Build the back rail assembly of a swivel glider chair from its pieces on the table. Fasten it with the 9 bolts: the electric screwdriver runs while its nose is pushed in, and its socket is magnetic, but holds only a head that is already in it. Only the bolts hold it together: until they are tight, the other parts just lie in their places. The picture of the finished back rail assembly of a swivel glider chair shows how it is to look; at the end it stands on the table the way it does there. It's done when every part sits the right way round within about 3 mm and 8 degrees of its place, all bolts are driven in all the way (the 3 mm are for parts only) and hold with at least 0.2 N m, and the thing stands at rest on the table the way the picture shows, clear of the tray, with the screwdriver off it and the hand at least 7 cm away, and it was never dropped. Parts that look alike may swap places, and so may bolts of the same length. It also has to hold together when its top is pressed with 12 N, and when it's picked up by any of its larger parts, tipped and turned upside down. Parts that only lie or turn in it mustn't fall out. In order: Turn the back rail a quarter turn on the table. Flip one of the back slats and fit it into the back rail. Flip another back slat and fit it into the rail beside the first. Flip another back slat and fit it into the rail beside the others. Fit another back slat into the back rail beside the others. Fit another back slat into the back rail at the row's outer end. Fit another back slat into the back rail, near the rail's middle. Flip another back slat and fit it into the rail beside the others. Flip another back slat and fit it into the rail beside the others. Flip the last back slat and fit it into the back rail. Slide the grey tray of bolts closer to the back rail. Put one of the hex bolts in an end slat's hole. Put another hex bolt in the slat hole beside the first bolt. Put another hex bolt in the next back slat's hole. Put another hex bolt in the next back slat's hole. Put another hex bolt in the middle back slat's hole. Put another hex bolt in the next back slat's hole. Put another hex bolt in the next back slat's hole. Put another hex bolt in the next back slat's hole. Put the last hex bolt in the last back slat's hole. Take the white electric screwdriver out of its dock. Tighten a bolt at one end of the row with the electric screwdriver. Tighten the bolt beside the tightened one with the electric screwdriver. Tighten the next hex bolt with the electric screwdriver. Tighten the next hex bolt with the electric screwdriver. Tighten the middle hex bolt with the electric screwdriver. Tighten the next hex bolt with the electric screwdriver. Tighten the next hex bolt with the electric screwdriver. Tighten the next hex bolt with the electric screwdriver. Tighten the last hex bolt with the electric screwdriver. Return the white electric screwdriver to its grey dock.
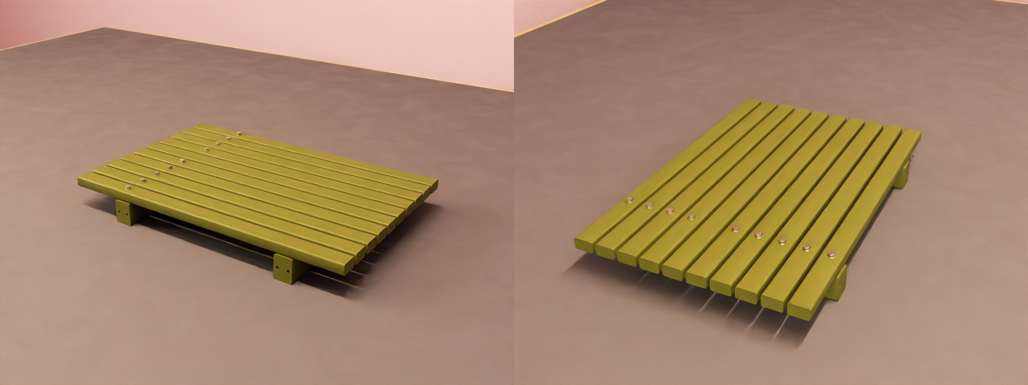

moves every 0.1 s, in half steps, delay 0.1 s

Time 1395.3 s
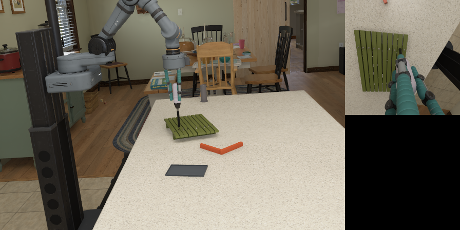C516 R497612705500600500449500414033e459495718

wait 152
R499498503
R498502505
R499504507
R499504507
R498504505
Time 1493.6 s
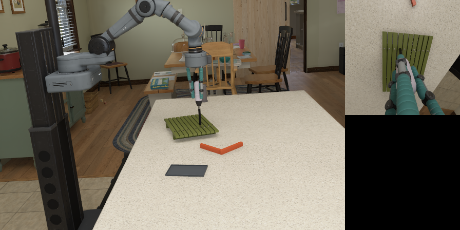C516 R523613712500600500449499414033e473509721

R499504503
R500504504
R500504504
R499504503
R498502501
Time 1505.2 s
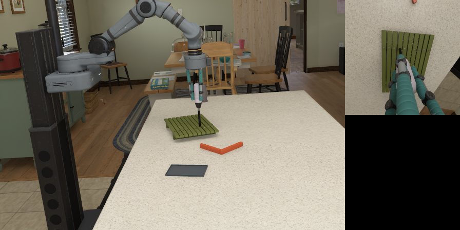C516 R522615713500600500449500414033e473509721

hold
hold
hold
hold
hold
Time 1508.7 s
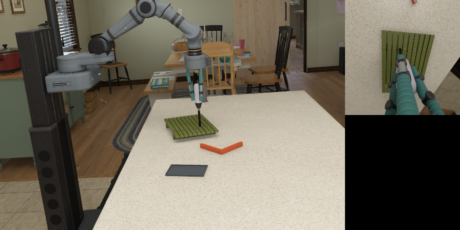C516 R522615713500600500449500414033e473510721

R500508500
hold
hold
R500508500
hold
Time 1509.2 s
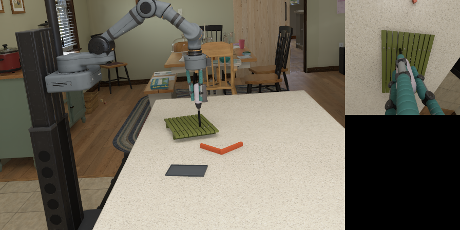C516 R522616713500600500449500414033e474510721

hold
R500506500
hold
R500508500
hold
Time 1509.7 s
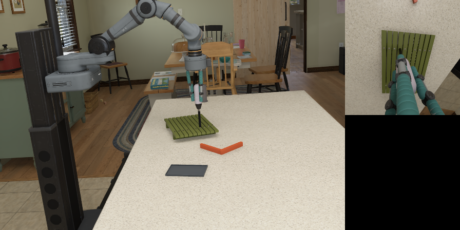C516 R522617713500600500449500414033e474510721

hold
R500508500
hold
hold
R500508500
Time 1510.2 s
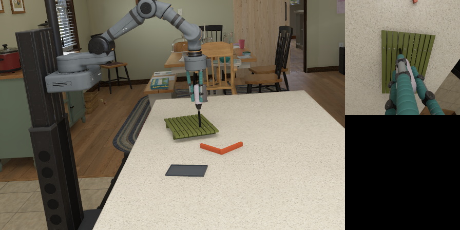C516 R522617713500600500449500414033e474510721

hold
hold
hold
hold
hold
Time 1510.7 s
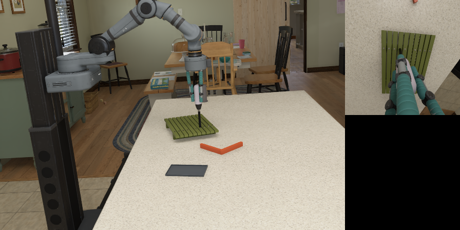C516 R522617713500600500449500414033e474510721

hold
hold
R500508500
hold
R500508500
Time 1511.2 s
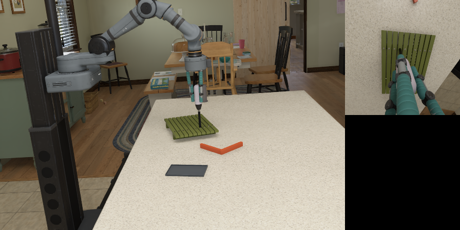C516 R522617713500600500449500414033e474510721

hold
R500510500
hold
hold
hold
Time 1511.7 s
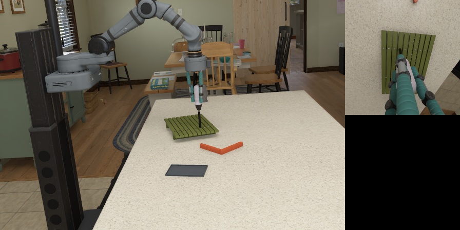C516 R522618713500600500449500414033e474511721

R500510500
hold
hold
hold
hold
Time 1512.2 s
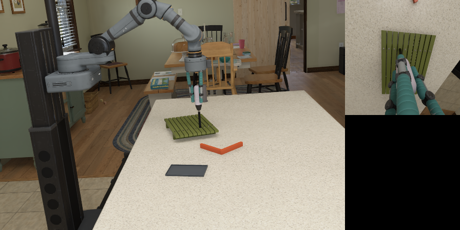C516 R522618713500600500449500414033e474511721

hold
hold
hold
hold
hold
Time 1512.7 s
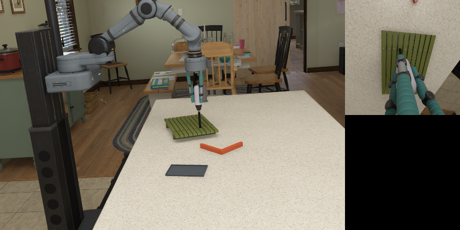C516 R522618713500600500449500414033e474511721

R500510500
hold
R500510500
R500512500
hold
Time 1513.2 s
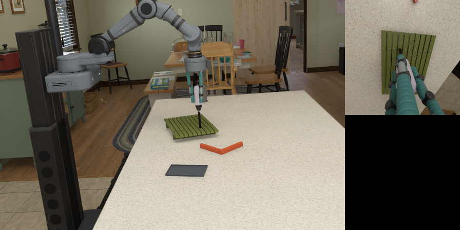C516 R522618713500600500449500414033e474511721

hold
R500512500
R500514500
hold
R500512500
